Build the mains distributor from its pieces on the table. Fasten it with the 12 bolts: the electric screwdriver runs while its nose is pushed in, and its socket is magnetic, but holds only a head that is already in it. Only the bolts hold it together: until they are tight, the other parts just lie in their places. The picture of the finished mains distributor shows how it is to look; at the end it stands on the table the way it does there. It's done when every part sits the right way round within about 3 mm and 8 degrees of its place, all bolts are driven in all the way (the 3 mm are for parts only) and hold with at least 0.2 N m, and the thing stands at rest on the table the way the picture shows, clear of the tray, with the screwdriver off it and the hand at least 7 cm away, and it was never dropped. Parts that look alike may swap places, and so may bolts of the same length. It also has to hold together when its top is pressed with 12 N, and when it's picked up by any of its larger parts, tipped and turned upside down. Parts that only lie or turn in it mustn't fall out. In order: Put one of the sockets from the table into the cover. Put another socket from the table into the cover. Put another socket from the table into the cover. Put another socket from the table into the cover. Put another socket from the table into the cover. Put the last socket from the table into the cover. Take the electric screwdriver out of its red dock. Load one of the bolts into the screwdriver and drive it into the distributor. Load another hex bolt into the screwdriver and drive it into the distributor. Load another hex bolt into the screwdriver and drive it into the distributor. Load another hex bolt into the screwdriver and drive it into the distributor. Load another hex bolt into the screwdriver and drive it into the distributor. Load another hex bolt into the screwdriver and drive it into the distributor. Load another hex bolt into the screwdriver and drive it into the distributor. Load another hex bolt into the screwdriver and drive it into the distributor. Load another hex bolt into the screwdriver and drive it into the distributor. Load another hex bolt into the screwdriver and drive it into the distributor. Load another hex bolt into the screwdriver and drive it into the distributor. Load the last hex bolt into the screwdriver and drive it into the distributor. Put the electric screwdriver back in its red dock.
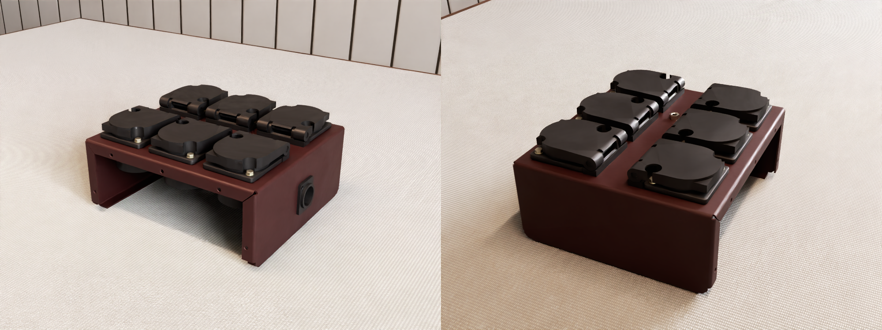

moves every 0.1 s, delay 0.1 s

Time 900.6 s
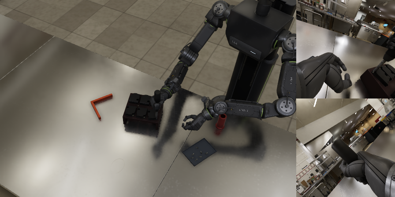C550 R512772468509500400401487491000t530555586i517530560m505528559r493525556l483524554e558789581 L543803473424553537533483593003t515472591i515449592m505463562r492466555l483468550e658774473

R497505503
hold
hold
hold
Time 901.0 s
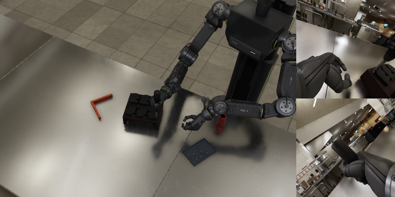C550 R511772468509499400401487491000t530555586i517530560m504528559r492525556l483524554e558790581 L542804473424553537533483593003t515472591i515449592m505463562r492466555l483468550e658774473

R498506503m500510490
R498507503
R498508502
hold
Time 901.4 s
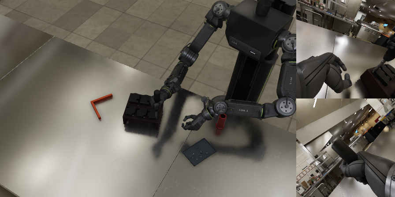C550 R511771469509499400401487491000t530555586i517530560m505528560r492525556l483524554e558790581 L543803473424553537534483593003t515472591i515449592m505463562r492466555l483468550e659774473

R498509502
hold
hold
Rm499509489
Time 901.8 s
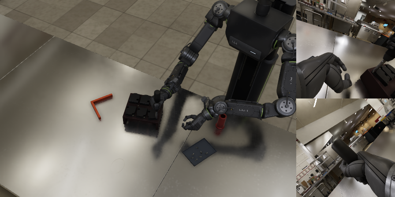C550 R511772468509499400401487491000t530555586i517530560m505528560r492525556l483524554e558790581 L543803473424553537533483593003t515472591i515449592m505463562r492466555l483468550e659774473

R497509503
hold
hold
R498510503
